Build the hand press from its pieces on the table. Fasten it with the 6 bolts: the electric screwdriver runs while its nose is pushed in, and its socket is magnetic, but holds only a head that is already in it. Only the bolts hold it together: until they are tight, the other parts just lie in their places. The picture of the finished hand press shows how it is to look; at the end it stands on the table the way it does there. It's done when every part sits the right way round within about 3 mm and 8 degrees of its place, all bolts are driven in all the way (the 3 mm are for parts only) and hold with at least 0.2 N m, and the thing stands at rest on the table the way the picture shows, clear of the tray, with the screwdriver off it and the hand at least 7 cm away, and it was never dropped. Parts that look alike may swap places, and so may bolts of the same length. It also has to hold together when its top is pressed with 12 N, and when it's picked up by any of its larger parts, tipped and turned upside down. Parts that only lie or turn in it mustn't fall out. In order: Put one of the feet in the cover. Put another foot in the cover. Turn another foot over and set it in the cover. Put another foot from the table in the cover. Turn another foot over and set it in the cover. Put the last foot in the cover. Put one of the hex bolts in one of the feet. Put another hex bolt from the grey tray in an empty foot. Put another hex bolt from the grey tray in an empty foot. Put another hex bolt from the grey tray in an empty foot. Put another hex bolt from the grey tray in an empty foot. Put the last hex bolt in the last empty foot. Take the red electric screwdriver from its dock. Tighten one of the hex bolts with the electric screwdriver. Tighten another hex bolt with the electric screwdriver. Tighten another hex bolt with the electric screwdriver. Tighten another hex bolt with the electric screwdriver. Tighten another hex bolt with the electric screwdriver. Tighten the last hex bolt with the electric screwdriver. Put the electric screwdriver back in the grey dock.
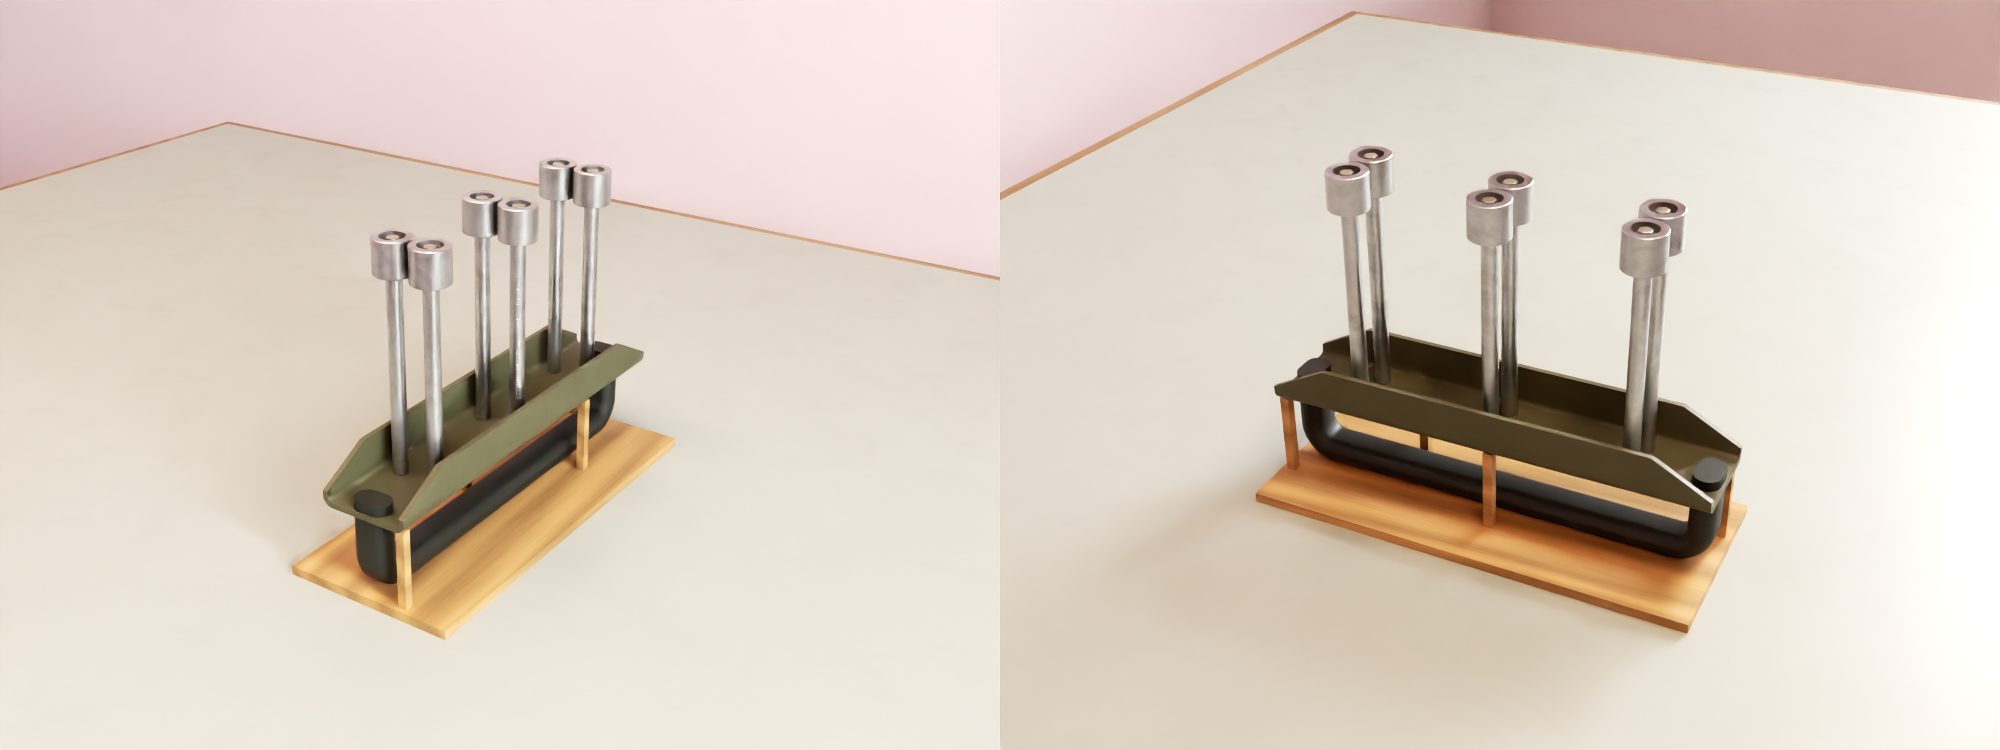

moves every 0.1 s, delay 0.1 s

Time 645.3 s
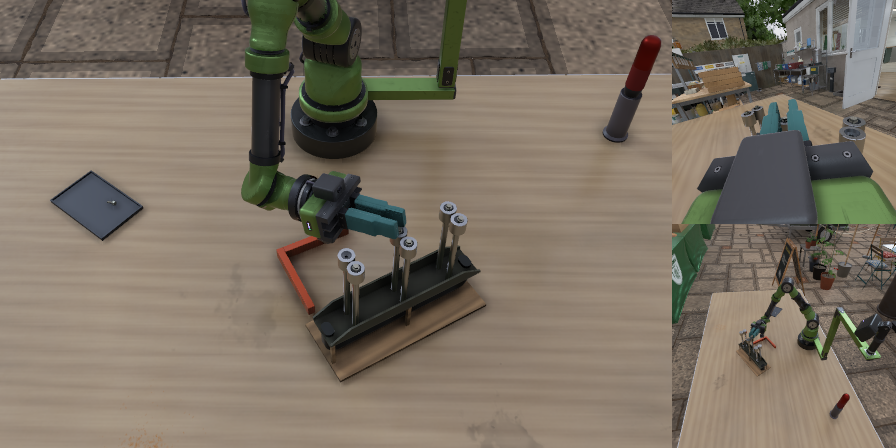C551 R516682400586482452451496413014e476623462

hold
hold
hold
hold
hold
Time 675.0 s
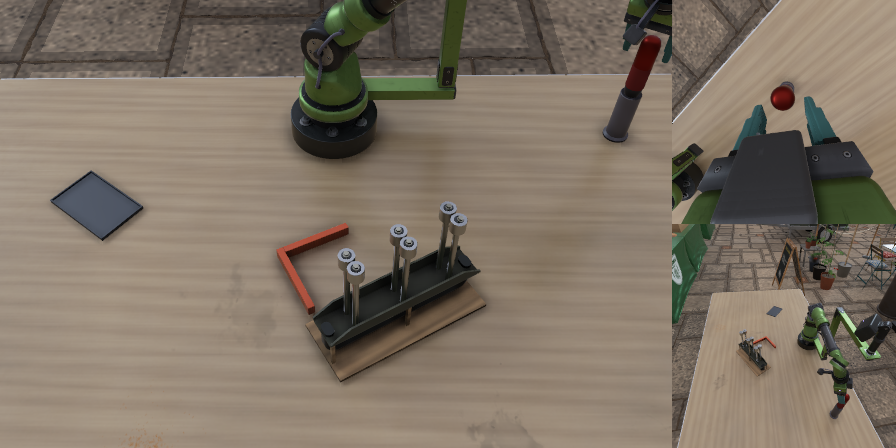C551 R629690499518594529585500447056e541627485

R505524508
R504518506
R503514505e505506498
R503510504
R502508502
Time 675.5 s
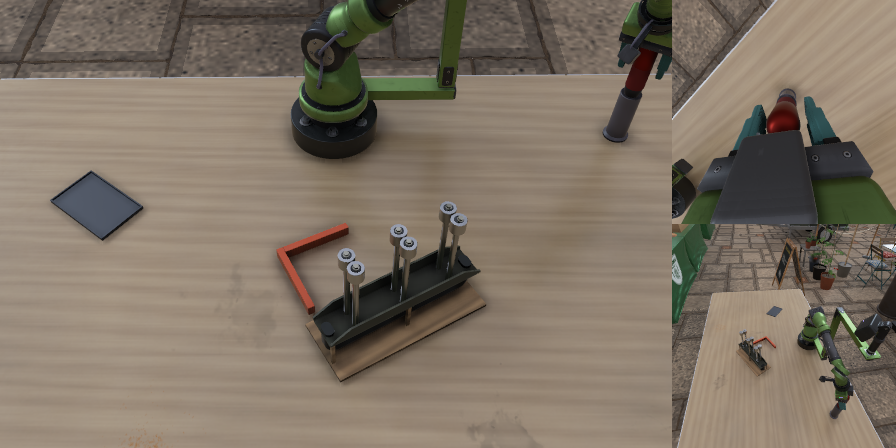C551 R631698502518594529585500447056e544630485

R502506502500500501490
R501504502
R501502501
R501501500
hold
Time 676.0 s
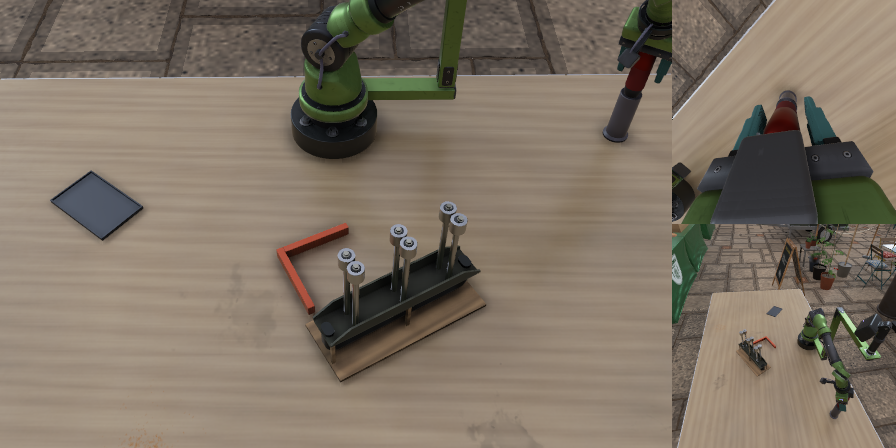C551 R632700503518594529585500447056e546631485

hold
hold
hold
R500501500500500500460
R500501500500500500460
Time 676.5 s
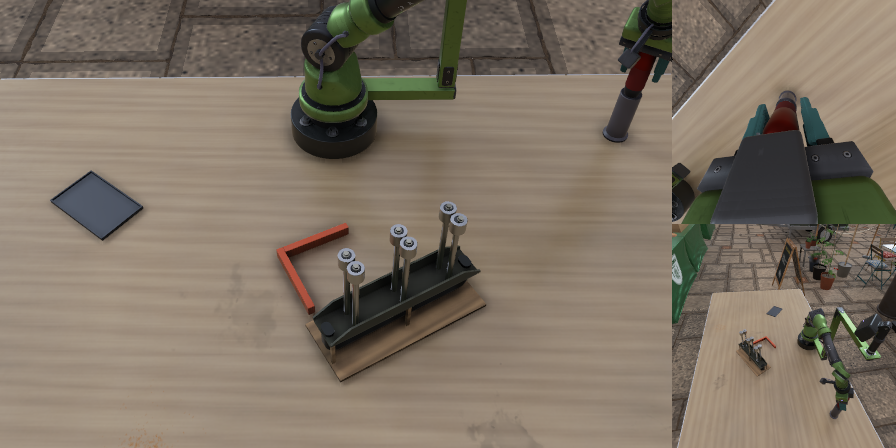C551 R632700503518594529585500447039e546631485

R500501500500500500490
R500501500500500500490
R500501500500500500490
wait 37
R500499500
R501496500e499500497
R501490500
R501483500
R500476500
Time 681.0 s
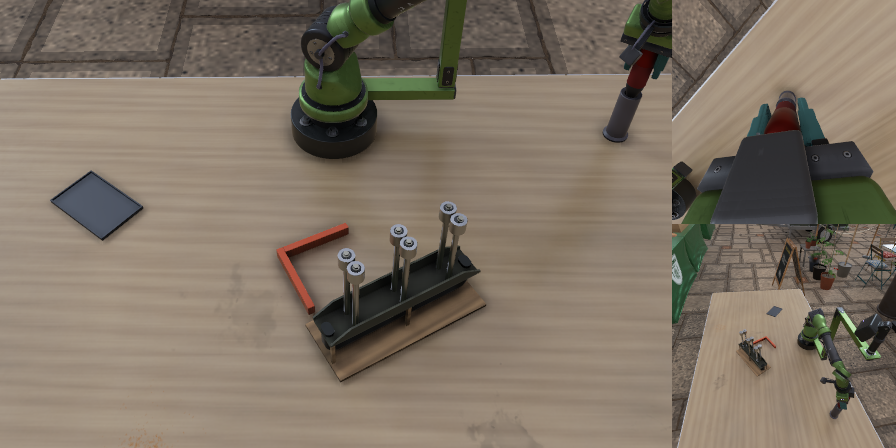C551 R632697503517594529585500447039e545631485

R499470500
R500464500e496496501
R501460499
R498465496e498499498
R493475494
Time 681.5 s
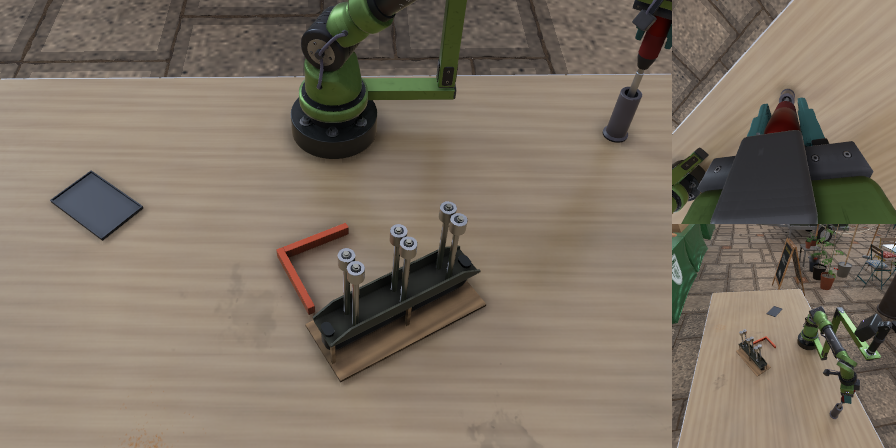C551 R631678502518594529585500447039e544630486

R484478486500501500500
R474473477499503500500
R468472471499505500500
R467475471500506500500
R465478471500508501500e466478506
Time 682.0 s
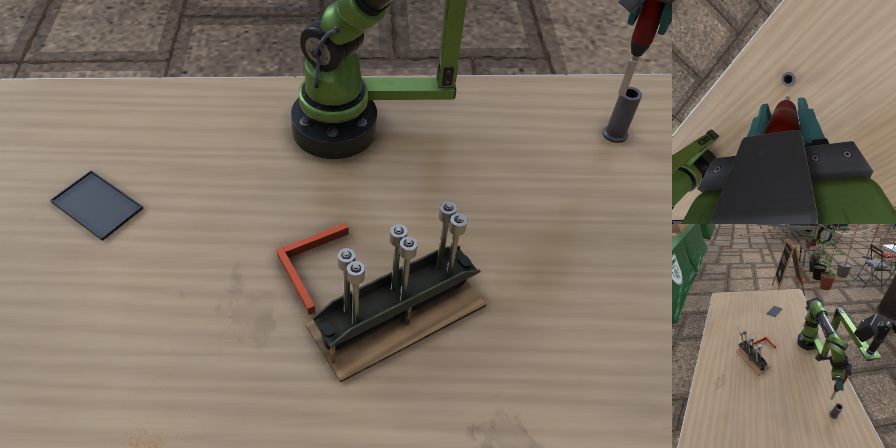C551 R619666490520594527581499441039e530620483

R463479471500511501500
R463478471500513500500
R463478470500514500500
R464478470500515500500
R466478471500515501500
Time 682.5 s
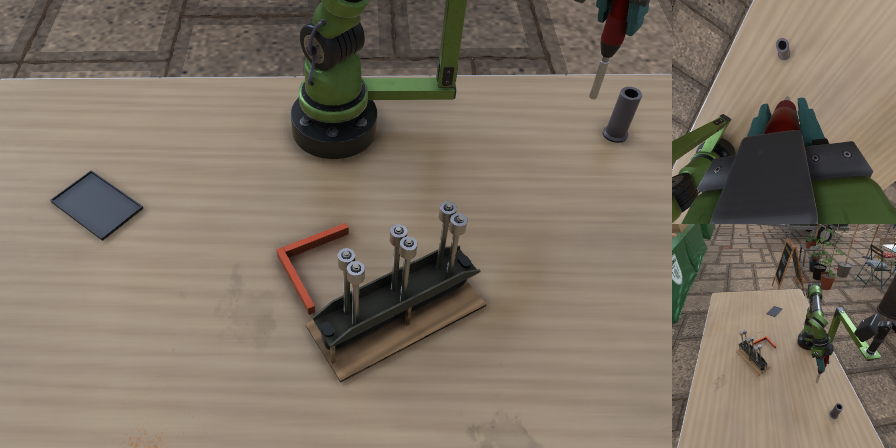C551 R597654473527594521563500422039e512610490

R467478471500515501500
R467479469500515500500
R468480468500515500500
R469481469500515500500
R468482469500514500500
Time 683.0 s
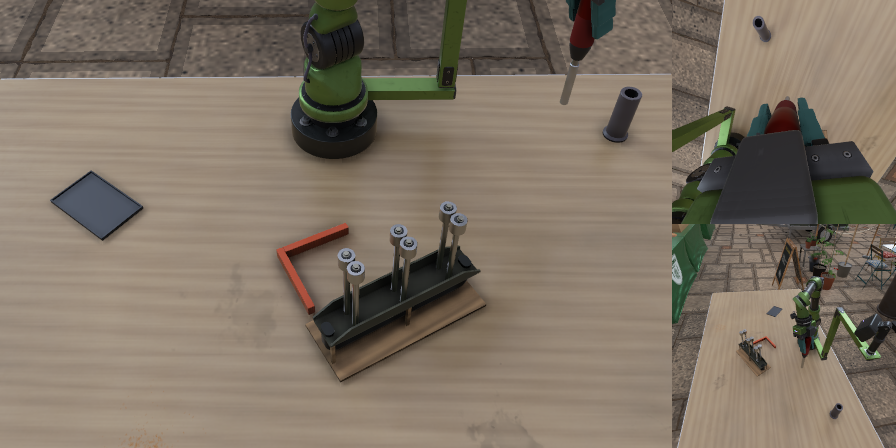C551 R580643457531594513539500408039e503607495

R465484467500515500500
R463485467500515500500
R462486469500515500500
R462490469500515500500
R464494468500515501500
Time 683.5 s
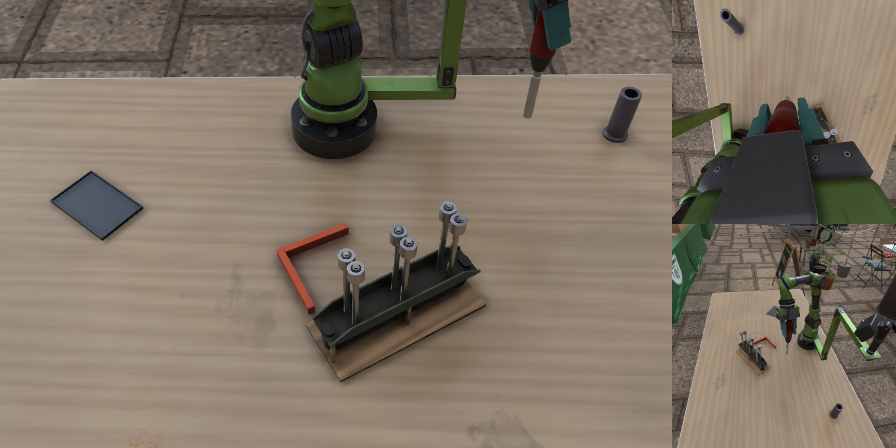C551 R562637441534594505514500401039e498607497

R465497468500514501500
R465499468500514500500
R464501469500515500500
R463503470500515500500
R463505471499515500500
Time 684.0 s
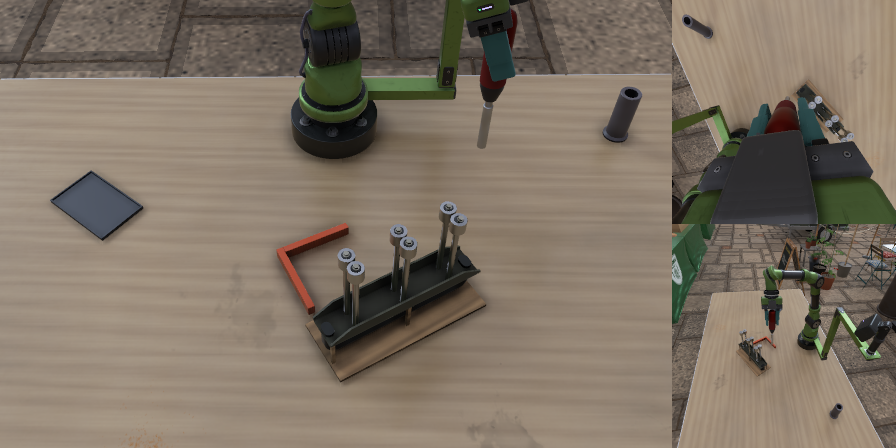C551 R541637423534594495484500401039e496607495

R463507471499515500500
R463506470500515500500
R462505468500515500500
R461504467500514500500
R460505468500513500500
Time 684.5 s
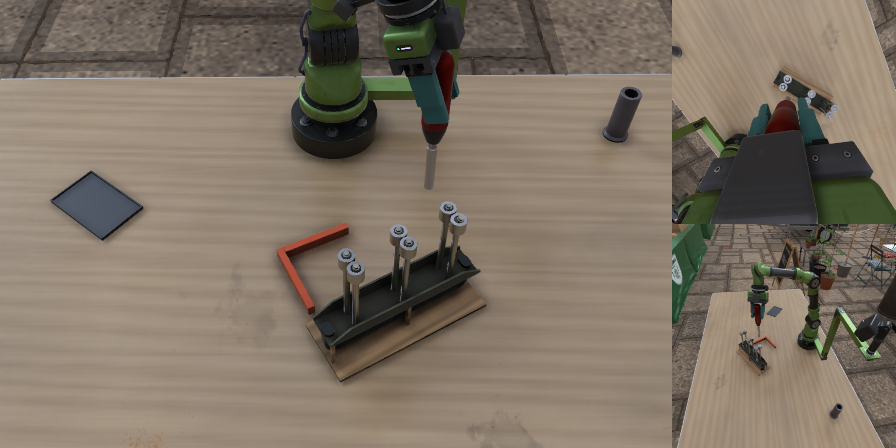C551 R523640407532594487461500408039e495608489

R461507468500511500500
R462509469500509501500
R464509471500506501500
R466507473499504500500
R472506478
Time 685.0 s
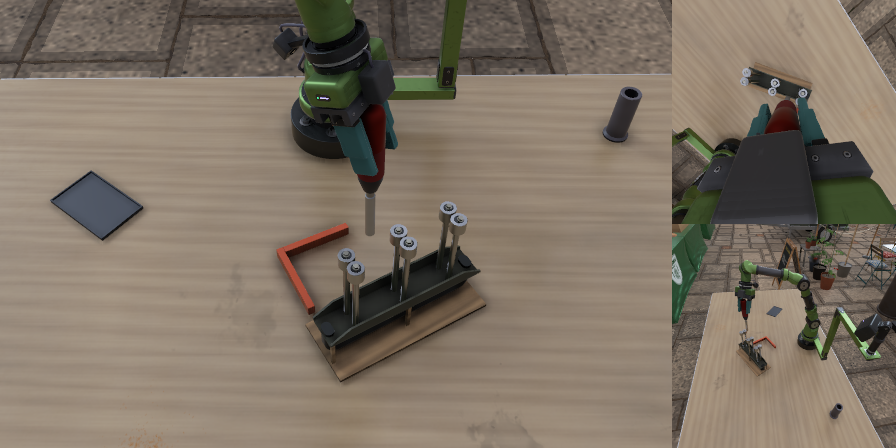C551 R503645391529594482448500415039e491613476

R481506484
R489504490
R495502495
hold
R500499499
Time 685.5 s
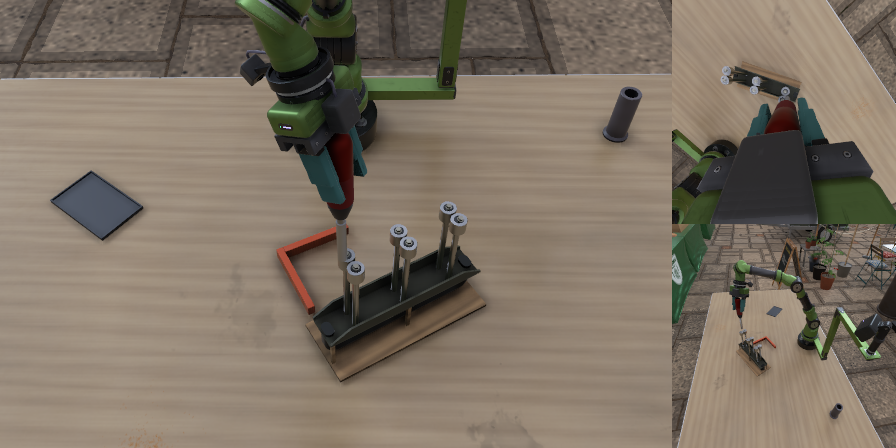C551 R497647386529594482447500415039e490615470

R500499500
hold
hold
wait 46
R500499501
R501499502
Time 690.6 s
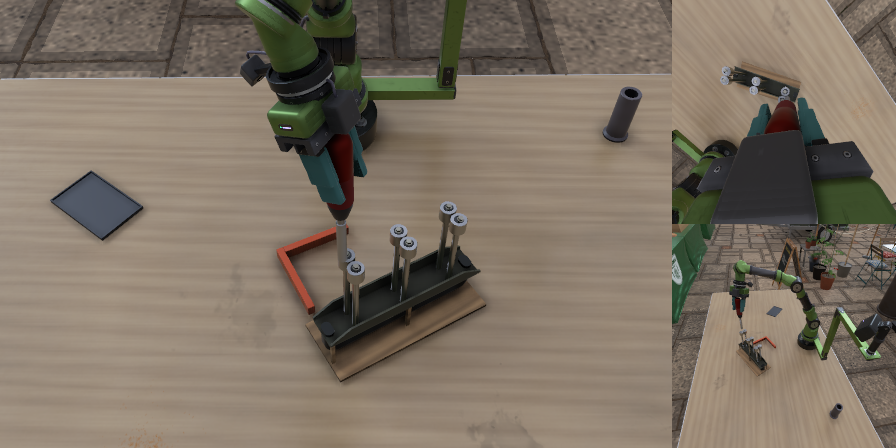C551 R498647386529594482447500415039e490615470

R501500504
R501501506
R501502507
R502502508
R502502506
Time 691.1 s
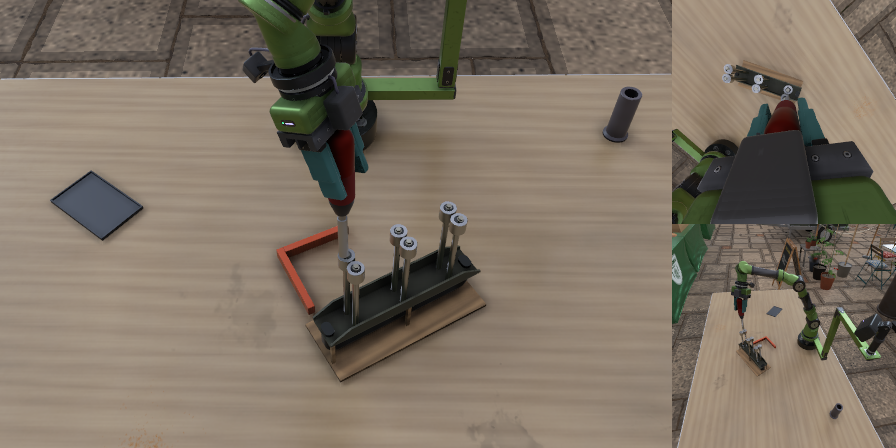C551 R498648389529594482447500415039e490613474

R501502504
R501501502
R501501500
hold
hold
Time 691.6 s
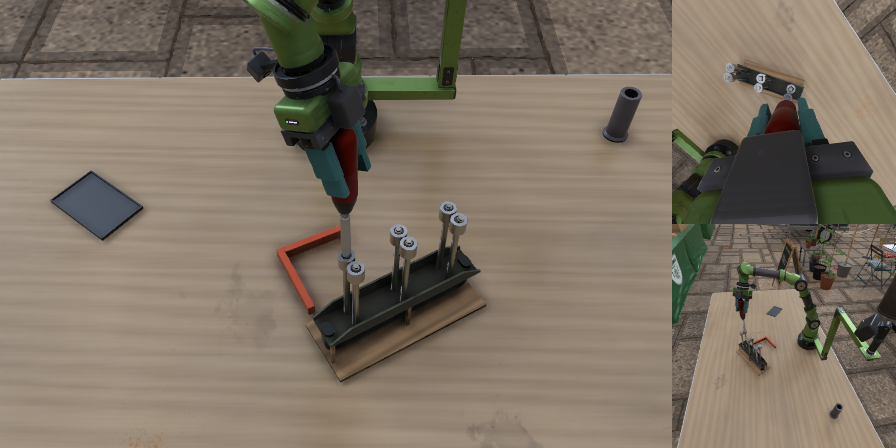C551 R499649390529594482447500415039e491612476

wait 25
R500502500
R501504500
hold
hold
hold
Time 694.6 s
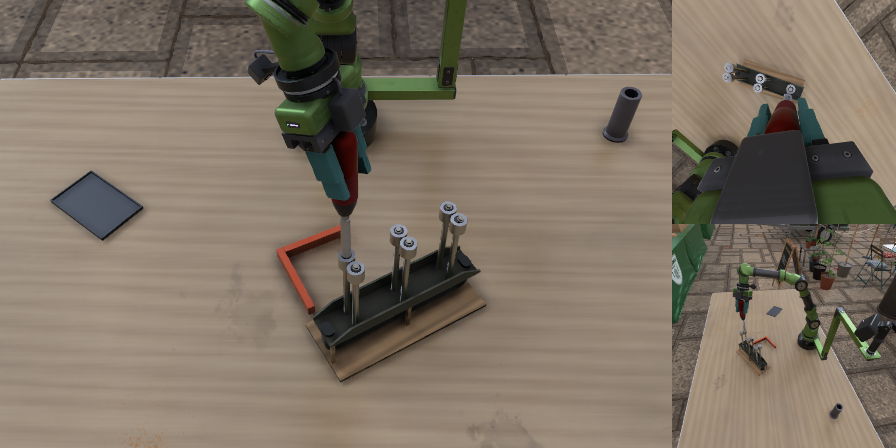C551 R499650390529594482447499415039e491612476

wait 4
R501502500
hold
R501502500
R500502500
R500503500
hold
R500503499
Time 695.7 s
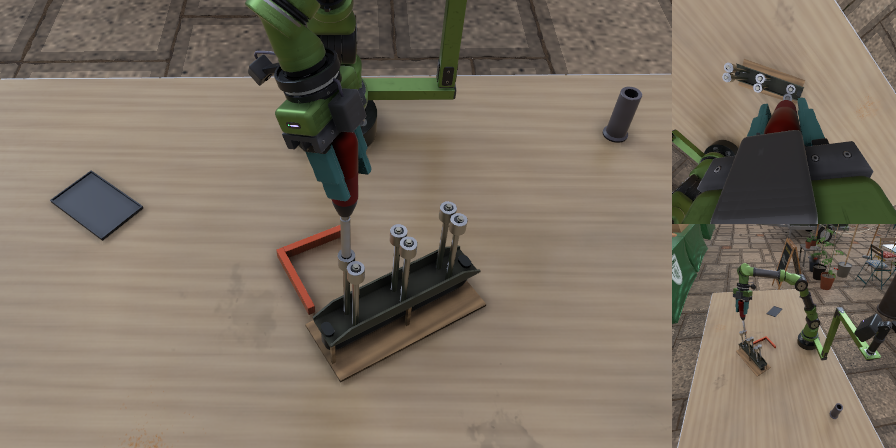C551 R499650390529594482447499415039e491612476

hold
R499504499
hold
R500504500
R500504500500501500500
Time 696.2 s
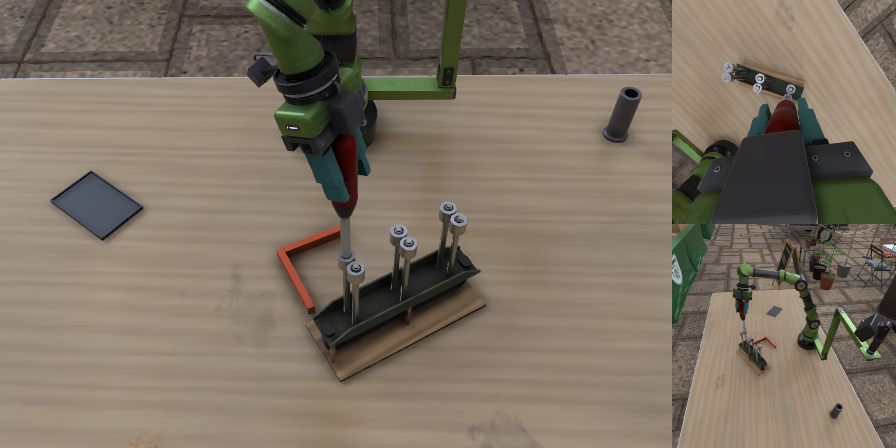C551 R499651390529594482447500415039e491612476

R500504500
R500504500
hold
R500504500
R501504500
